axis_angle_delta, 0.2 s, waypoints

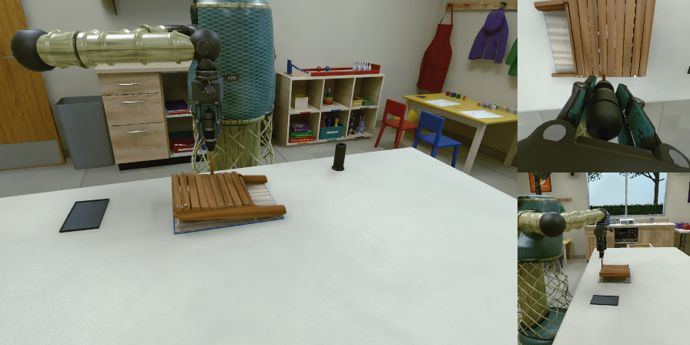R 562 -67 212, 0 0 -100, -14 -99 0, 35. Base. Camera 1463 4 517, -89 8 -45, 8 100 2

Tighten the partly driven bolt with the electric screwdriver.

position: 0.0 0.0 0.0; rotation: 0.00 0.00 -1.00 26.0; gripper: 2.5
base: 0.0 0.0 0.0
